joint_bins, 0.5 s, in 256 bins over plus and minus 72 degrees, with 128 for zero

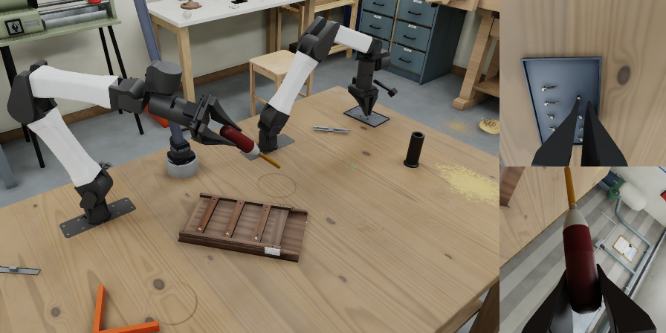R joints 46 -23 120 10 95 42, 323 -8 279, 73 62 -28, -35 70 62, 35. L joints -85 35 79 66 90 87, 144 711 34, 1 0 -100, -15 -99 0, 11. Camera 1027 -464 782, -67 47 -58, 59 81 -2

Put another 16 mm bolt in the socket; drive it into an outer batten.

128 128 128 128 128 128 103 126 128 131 125 128 139 36
